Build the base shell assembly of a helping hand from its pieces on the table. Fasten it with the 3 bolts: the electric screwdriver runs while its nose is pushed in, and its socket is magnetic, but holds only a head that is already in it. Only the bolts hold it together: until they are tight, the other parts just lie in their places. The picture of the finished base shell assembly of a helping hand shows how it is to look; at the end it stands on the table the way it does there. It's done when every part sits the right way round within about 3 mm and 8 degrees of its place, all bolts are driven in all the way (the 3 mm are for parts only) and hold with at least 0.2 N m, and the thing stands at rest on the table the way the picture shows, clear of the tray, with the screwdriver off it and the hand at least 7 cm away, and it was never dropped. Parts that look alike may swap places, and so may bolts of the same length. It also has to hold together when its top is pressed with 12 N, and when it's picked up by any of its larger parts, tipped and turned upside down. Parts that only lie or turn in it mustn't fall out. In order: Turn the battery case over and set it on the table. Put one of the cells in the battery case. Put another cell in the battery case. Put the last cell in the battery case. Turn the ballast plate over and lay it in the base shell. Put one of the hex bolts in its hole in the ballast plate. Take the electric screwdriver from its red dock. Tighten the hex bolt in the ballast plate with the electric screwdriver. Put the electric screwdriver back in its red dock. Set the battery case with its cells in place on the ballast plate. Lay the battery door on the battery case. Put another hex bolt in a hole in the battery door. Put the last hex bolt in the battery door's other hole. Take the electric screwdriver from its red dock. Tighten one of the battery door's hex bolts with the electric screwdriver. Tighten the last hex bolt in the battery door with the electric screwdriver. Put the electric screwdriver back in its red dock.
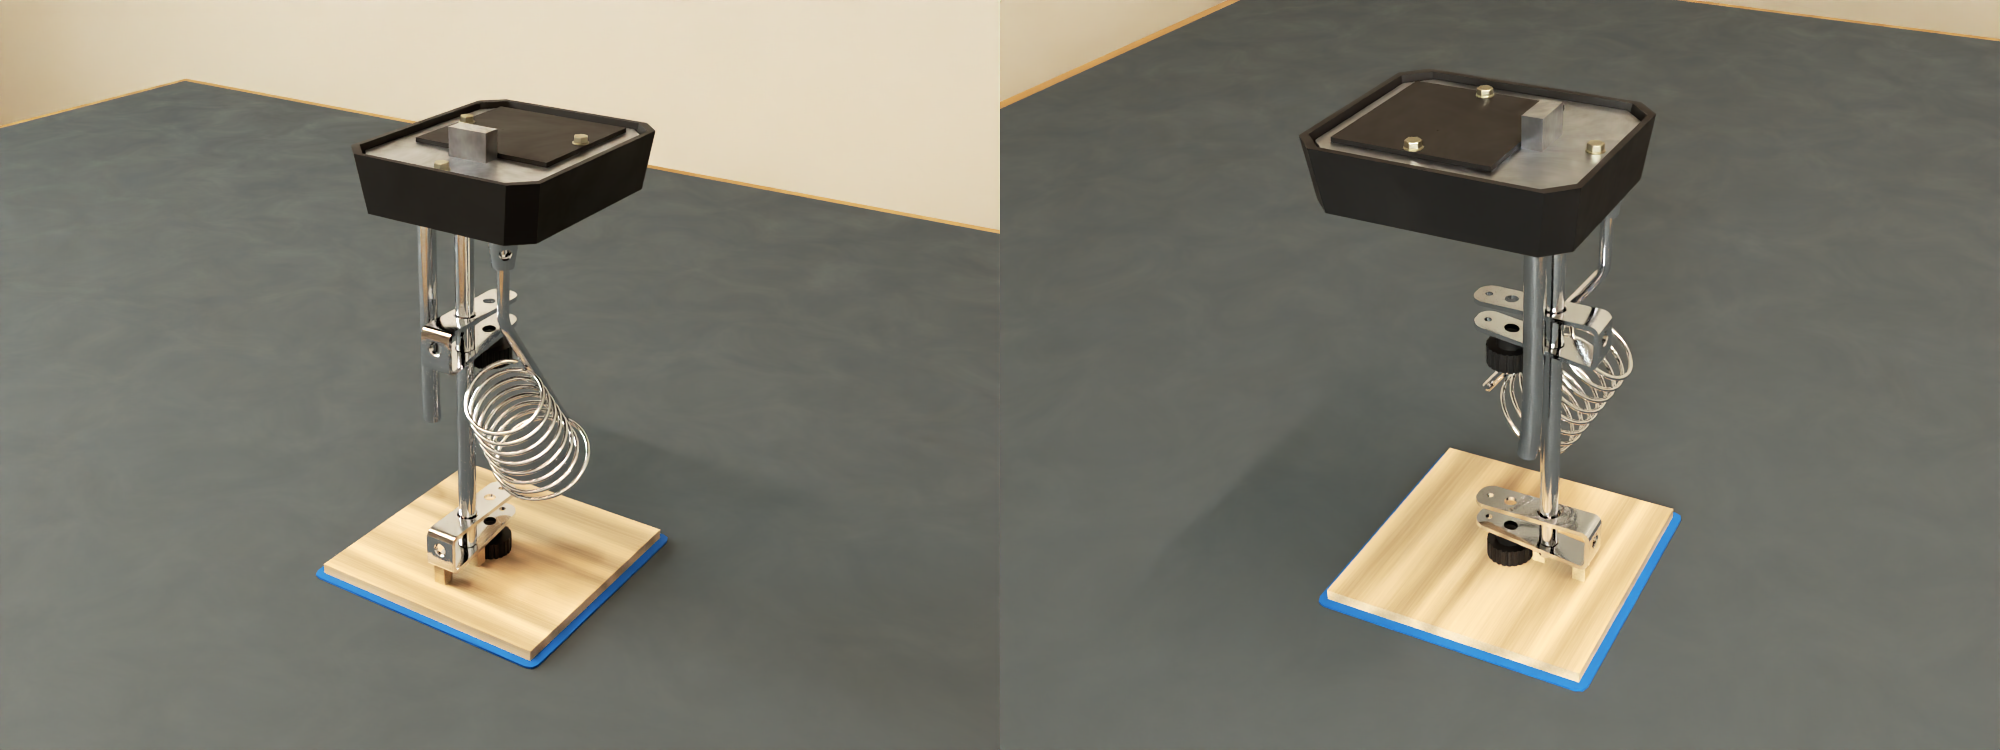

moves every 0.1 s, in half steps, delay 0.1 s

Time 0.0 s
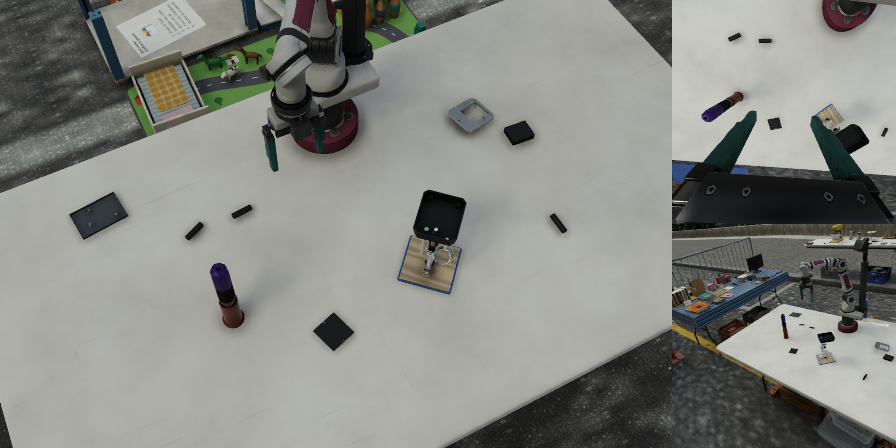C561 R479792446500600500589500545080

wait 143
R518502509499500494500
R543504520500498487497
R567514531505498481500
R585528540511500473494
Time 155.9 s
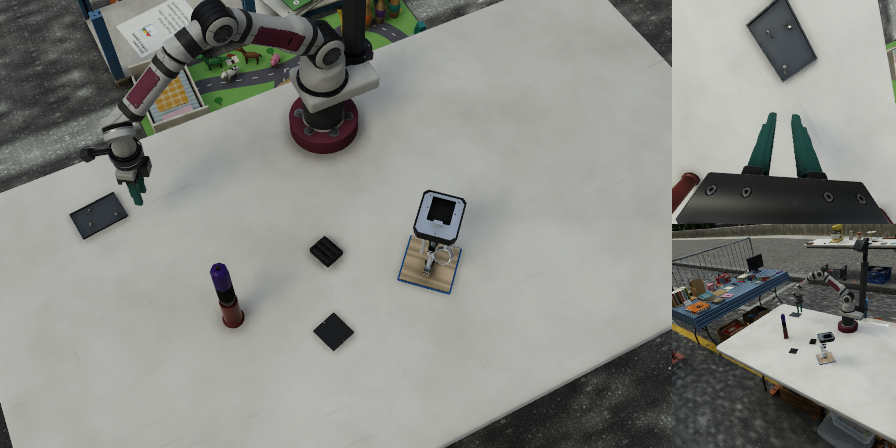C561 R383865470495600501507500600022

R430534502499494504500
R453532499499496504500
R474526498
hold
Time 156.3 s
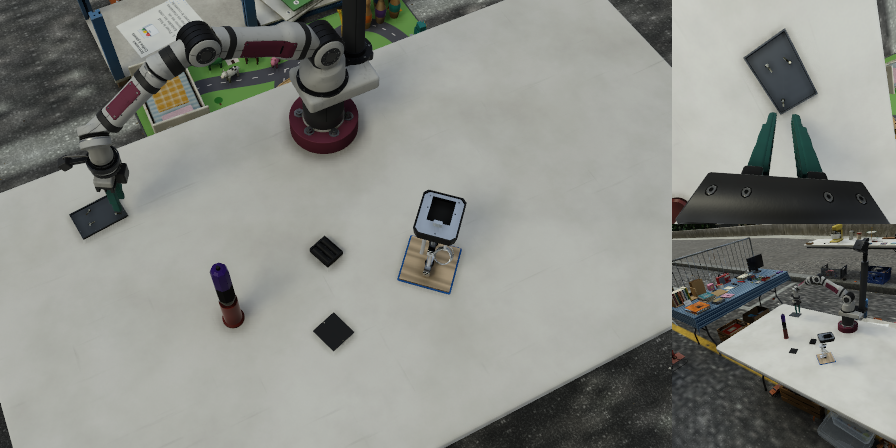C561 R372872471494600501504500600022

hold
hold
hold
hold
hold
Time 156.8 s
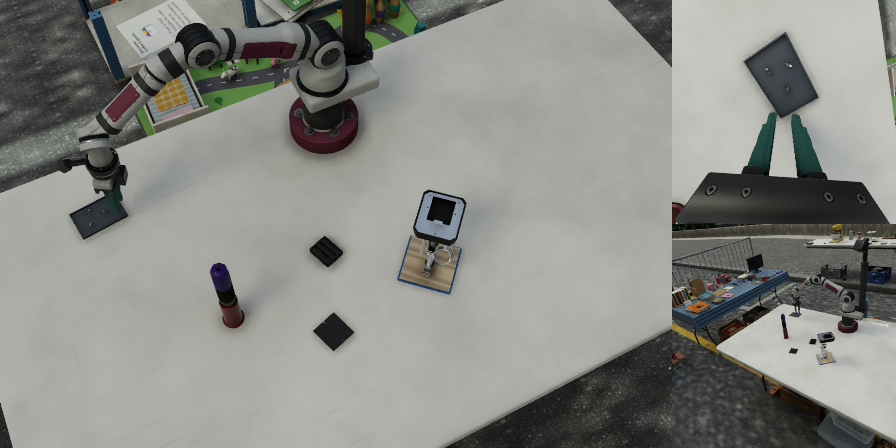C561 R372872470493600500504500600022

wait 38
R494502501500500500496
R480510503499498504500
R465518503501496508492
R454526505500494510500
R452528504500494510500
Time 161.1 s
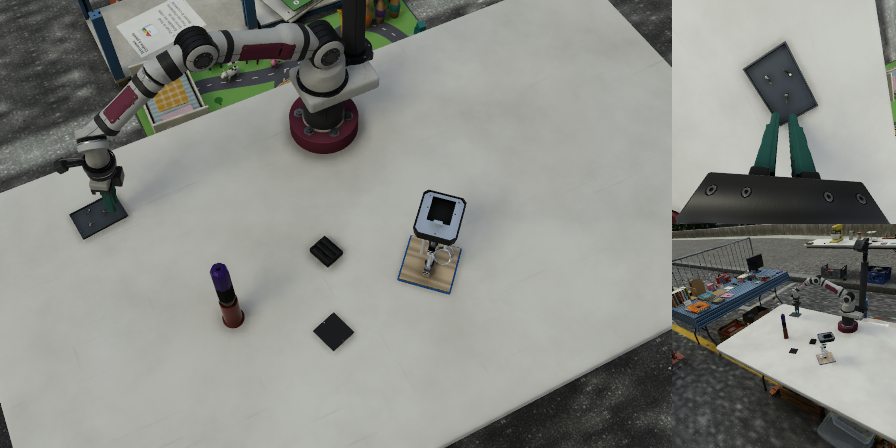C561 R366875471489599501502500600013

R465524503501496508500
R479520501500498507500
R488518499
R496514499499500502503
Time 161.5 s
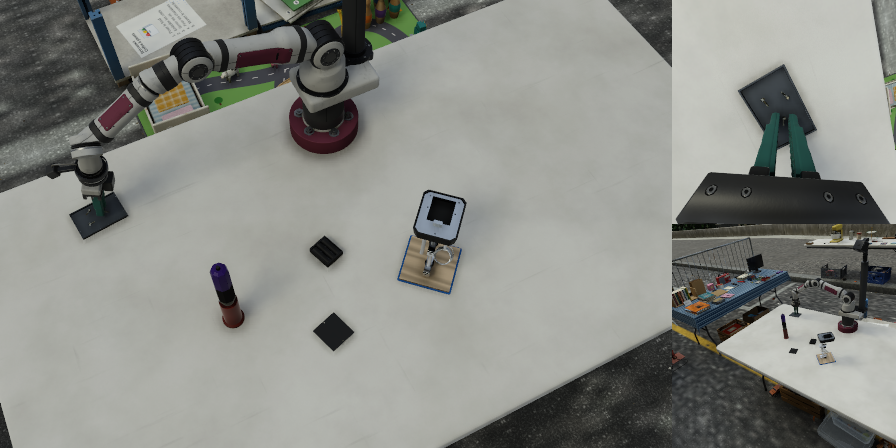C561 R360880471484599500500500600013

R500508500
R500504500
R500502500500500500497
R500502500500500500484
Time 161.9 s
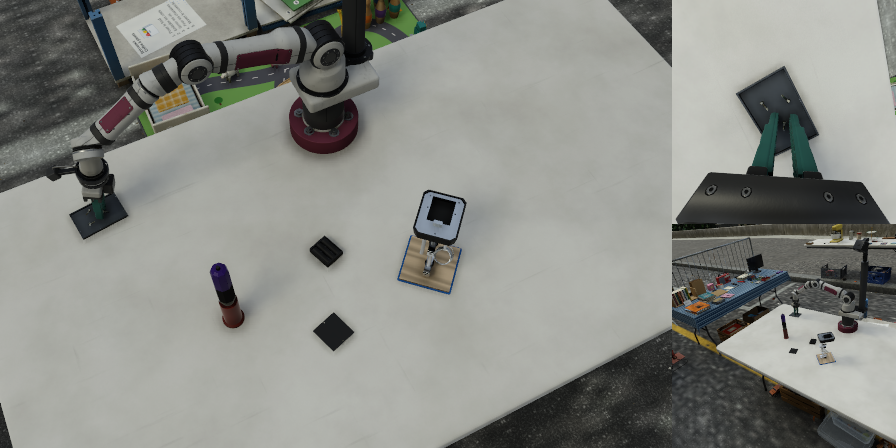C561 R360882471484599500500500600016

hold
hold
R500502500
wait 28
R510486500500502497500
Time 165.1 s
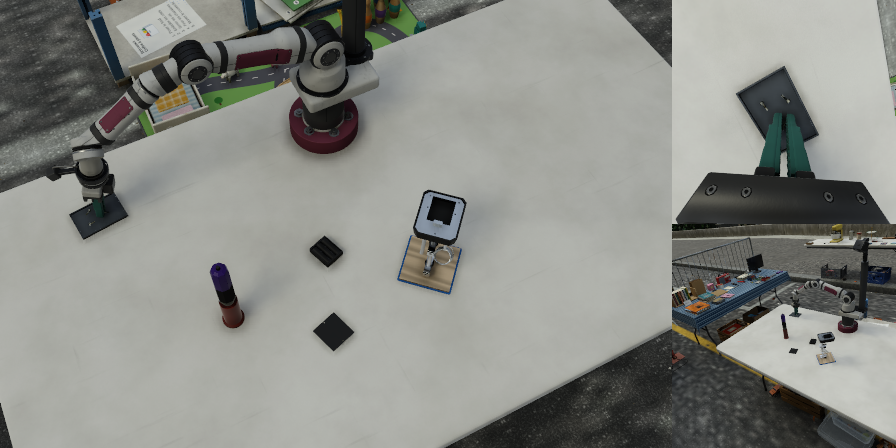C561 R360882471484599500499500600006

R524464501500508493500
R552450502500520487500
R582450502497534480500
R600452501498542476500
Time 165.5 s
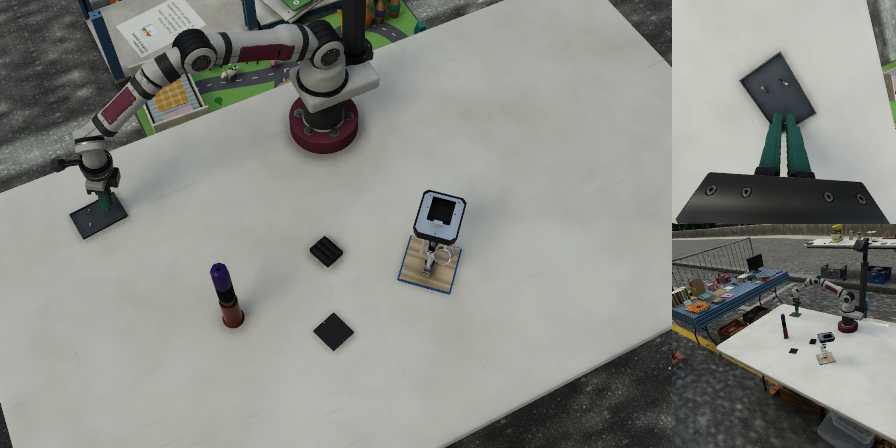C561 R368874472490599500510501599006

R605454497499546472500
R606454493499550472500
R604454489502552471500
R602454485503554470500
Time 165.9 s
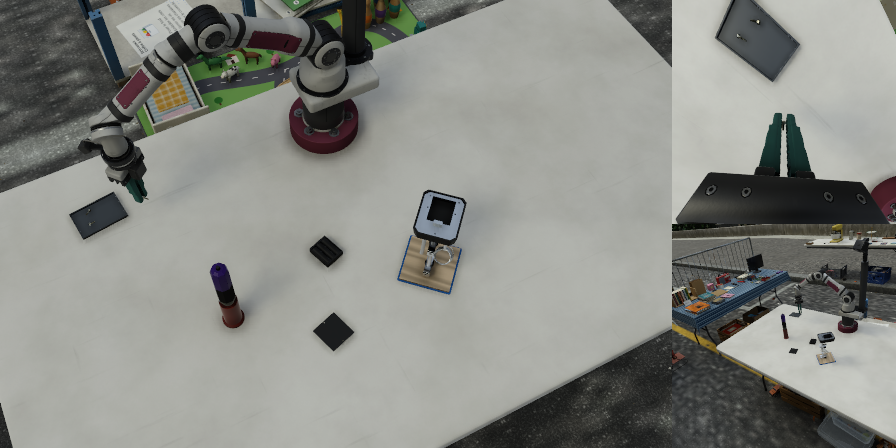C561 R390864471507600499544498590006

R603452478503556470500
R602452475506558469500
R603454473510558467500
R606456470512556464500
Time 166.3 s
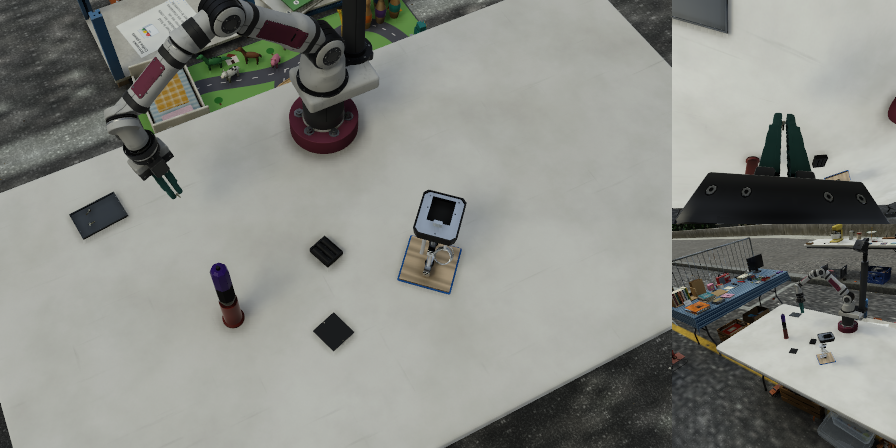C561 R415852465528596495578480559006

R605456465515556464500
R602454465519556462500
R601454466523554460500
R599458462527552458500
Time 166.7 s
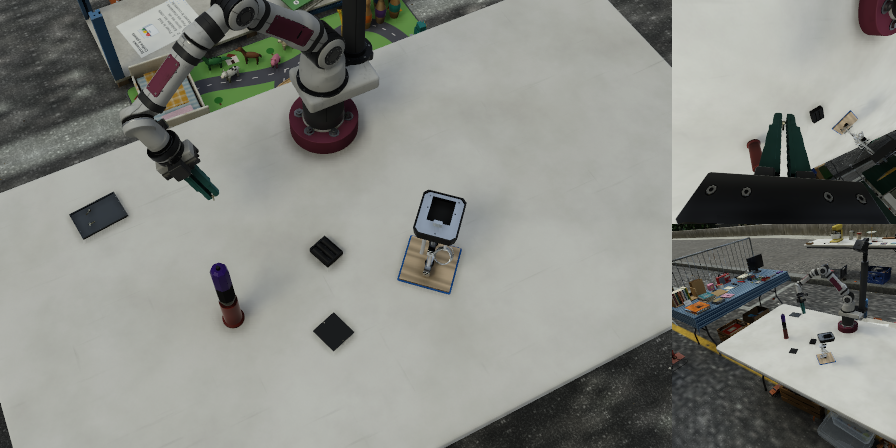C561 R437843458549587491586453519006

R600460458531550456500
R602462459536546457500
R604460463540542455500
R605462465544538456500
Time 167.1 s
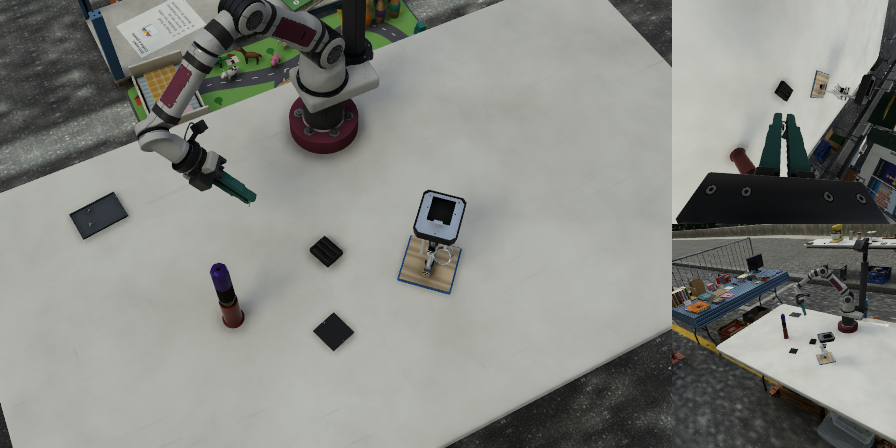C561 R459835450570571492567430475006

R606464463548534456500
R606468463553528457500
R605470465554524458500
R604472466556520462500
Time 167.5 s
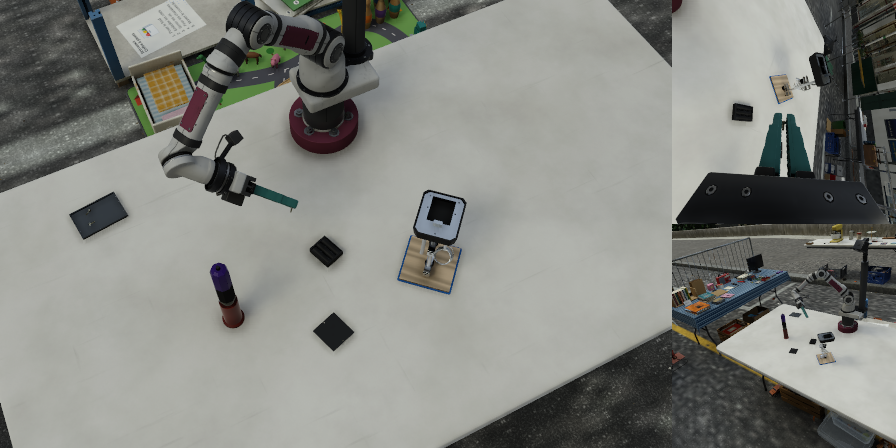C561 R482828443587549498537433436006

R603474470557514465500
R605476472557508468500
R604478469557504471500
R603480468554500476500
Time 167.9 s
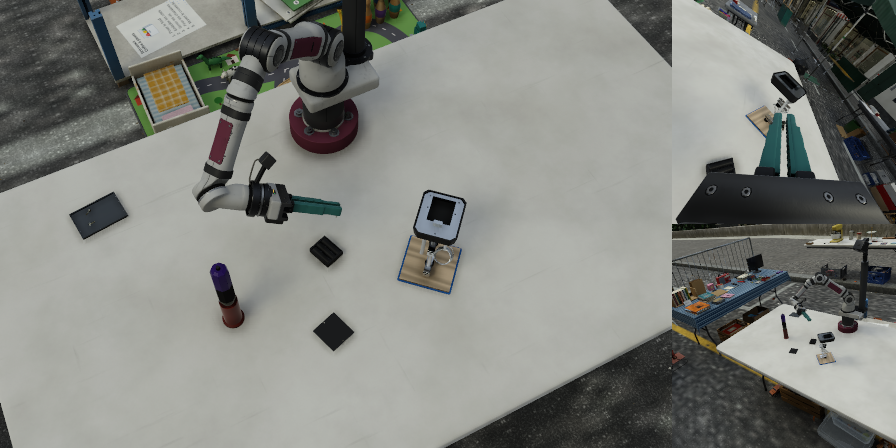C561 R504823437596528510521461410006

R601484469551496479500
R600488471548492484500
R600492471544490486500
R595496472534488488500
